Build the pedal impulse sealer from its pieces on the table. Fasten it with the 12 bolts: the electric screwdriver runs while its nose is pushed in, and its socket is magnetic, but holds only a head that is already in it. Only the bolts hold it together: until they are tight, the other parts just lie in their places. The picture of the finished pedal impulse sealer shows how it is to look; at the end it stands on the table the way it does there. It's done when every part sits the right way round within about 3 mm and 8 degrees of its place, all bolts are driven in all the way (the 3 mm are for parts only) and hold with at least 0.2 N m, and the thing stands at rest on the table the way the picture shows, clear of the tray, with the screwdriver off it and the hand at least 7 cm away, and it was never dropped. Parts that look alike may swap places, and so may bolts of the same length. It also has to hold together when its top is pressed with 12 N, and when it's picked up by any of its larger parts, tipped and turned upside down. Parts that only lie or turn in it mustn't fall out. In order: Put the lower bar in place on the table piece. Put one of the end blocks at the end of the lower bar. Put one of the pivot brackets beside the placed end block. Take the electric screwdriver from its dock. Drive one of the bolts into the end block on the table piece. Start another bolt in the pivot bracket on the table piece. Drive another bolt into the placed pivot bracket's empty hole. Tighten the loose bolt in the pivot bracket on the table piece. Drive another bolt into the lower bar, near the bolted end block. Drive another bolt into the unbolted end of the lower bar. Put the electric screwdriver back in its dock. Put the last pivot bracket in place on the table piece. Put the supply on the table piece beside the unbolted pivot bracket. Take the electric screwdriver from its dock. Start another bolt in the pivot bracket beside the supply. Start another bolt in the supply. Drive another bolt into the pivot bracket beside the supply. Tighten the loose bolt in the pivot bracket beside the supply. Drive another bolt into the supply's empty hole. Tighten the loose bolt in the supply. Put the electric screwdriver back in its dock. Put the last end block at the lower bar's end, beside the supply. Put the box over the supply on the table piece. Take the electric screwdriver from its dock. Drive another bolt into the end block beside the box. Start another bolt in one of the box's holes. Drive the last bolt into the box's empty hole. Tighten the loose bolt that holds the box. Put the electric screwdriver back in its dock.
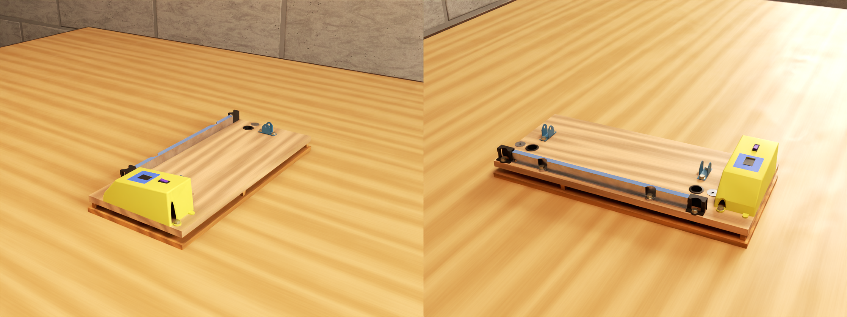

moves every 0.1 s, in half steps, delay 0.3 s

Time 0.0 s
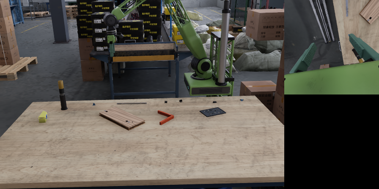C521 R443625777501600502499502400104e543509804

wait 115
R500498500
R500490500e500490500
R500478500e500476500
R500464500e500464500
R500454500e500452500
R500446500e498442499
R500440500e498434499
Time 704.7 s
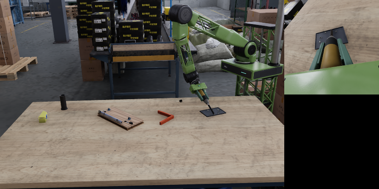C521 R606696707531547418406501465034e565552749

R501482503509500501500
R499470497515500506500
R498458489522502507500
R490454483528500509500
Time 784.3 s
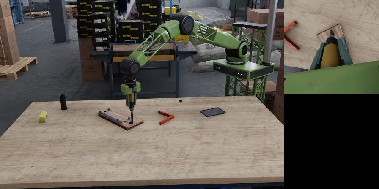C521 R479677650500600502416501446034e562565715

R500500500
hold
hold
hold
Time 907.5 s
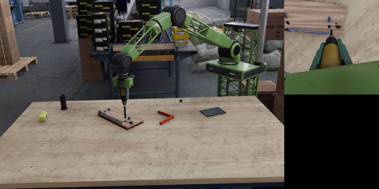C521 R468669655499600500589501454034e550552720

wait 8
R503498499
R507502500
R513506499
R518510498
R519512496
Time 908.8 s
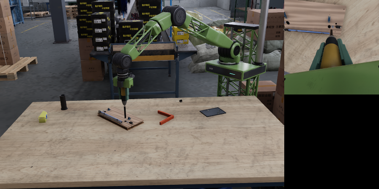C521 R469669655499600500589501454034e550552719

R518514495
R515512496
R512506496
R508500496
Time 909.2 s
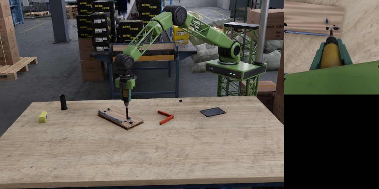C521 R472672654498600500589502454034e551551718

R502500497
hold
R500498500
hold
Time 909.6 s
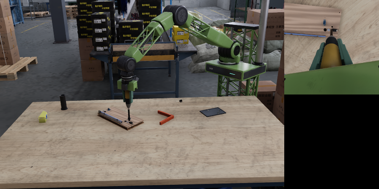C521 R474674653499600500589501454034e552551718

hold
hold
hold
hold
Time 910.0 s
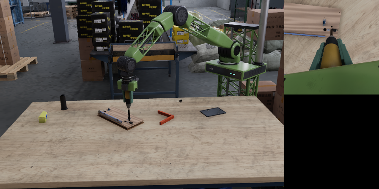C521 R474674653499600500589501454034e552551718

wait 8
R500500500
hold
R500500500
R500500500
R500502500
hold
R503500499
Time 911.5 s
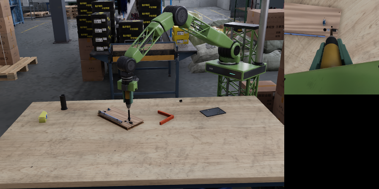C521 R474674653499600500589501454034e552551717

R501500498
R500502500
R500502500
R500502500
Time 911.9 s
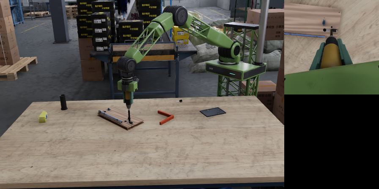C521 R475675653499600500589501454034e552551717

hold
R500502500
R500498500
hold
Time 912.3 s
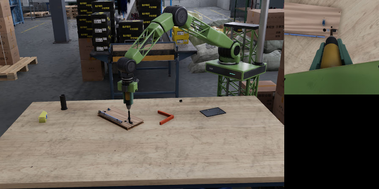C521 R475676653498600500589502454034e552552717

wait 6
R500500500
R502500501
R501502503
R499502502
R497502501
R497502498
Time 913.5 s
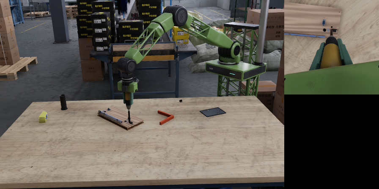C521 R475676653498600500589501454034e552552717

R498502496
R501502496
R504502498
R504502501
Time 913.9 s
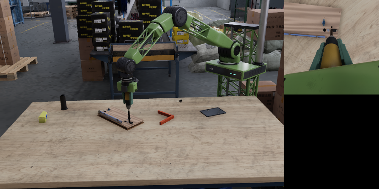C521 R474676652499600501589501454034e551553717

hold
R501500503
R499500502
R497502501
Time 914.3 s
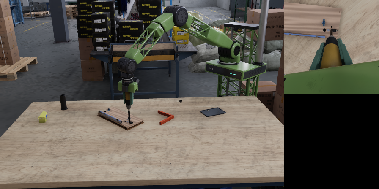C521 R475676653498600501589502454034e552552717

hold
R499502497
hold
hold
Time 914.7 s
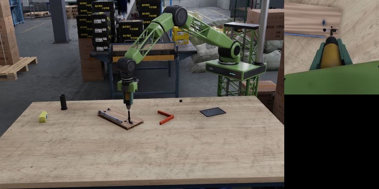C521 R474676653499600500589501454034e552552717

R501502498
R500504500
hold
R500506500
R500508500
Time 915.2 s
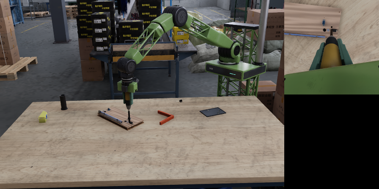C521 R475676653498600501589502454034e552552717

R500508500
hold
R500508500
hold
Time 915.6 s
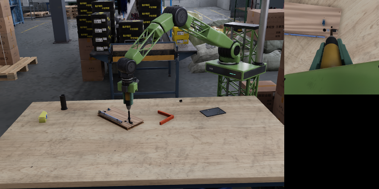C521 R475676653498600501589502454034e552552717

hold
hold
hold
R500508500
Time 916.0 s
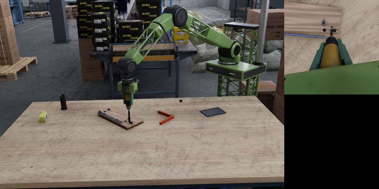C521 R474677653498600500589502454034e551553717

hold
hold
hold
hold
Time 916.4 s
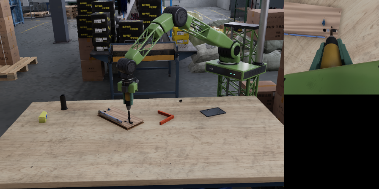C521 R474677653498600500589502454034e551553717

R501508498
hold
hold
hold
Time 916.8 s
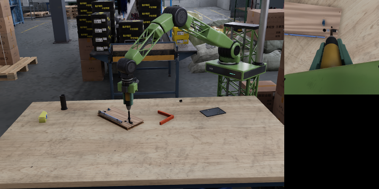C521 R474677653498600500589502454034e551553717

R500508500
hold
hold
hold
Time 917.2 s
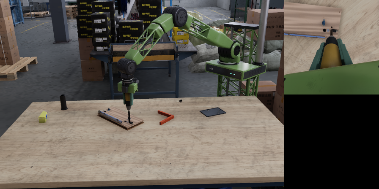C521 R475677653498600501589502454034e551553717

hold
R500508500
hold
hold
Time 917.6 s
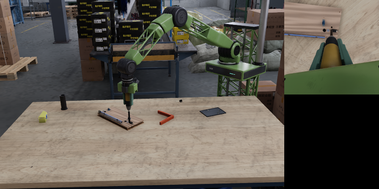C521 R475677653498600501589502454034e551553717

hold
R500508500
hold
hold
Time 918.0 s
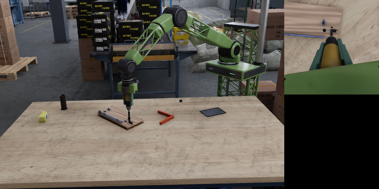C521 R474678653498600500589502454034e551553717

hold
hold
hold
hold
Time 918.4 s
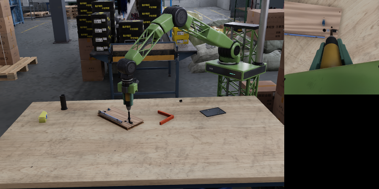C521 R474678653498600500589502454034e551553717

hold
R500506500
R500502500
R500500500
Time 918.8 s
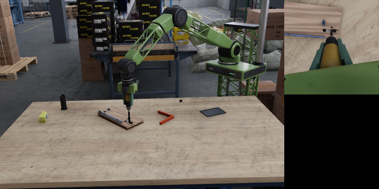C521 R474678653498600500589502454034e551553717

R500500500
R500500500
R500500500
R500500500
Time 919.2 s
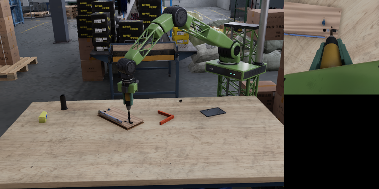C521 R474677653499600500589501454034e551553717

hold
hold
hold
hold
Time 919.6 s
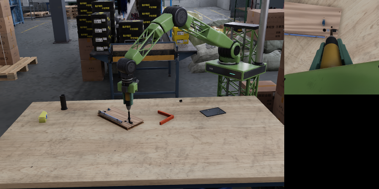C521 R474677653499600500589501454034e551553717

hold
hold
hold
hold
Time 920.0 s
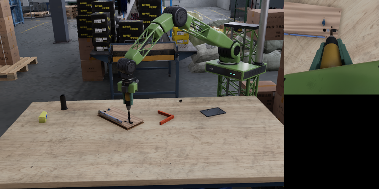C521 R474677653499600500589501454034e551553717

hold
hold
hold
hold
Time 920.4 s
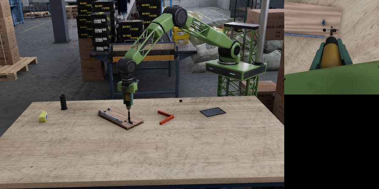C521 R474677653499600500589501454034e551553717

hold
hold
hold
hold
